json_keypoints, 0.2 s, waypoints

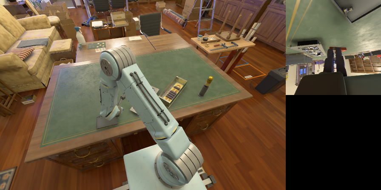R 493 169 827, 50 -34 -80, 56 83 0, 5. Base. Camera 14 161 1523, 62 -20 -76, -30 -95 0
{"arm": {"points": [432.8, 209.1, 923.1, 485.8, 158.2, 827.3, 499.9, 179.4, 827.3]}, "base": [0.0, 0.0, 0.000]}

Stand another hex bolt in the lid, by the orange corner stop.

{"arm": {"points": [473.7, 166.7, 929.7, 510.8, 117.0, 826.6, 524.7, 131.4, 826.5]}, "base": [0.0, -0.1, 0.000]}
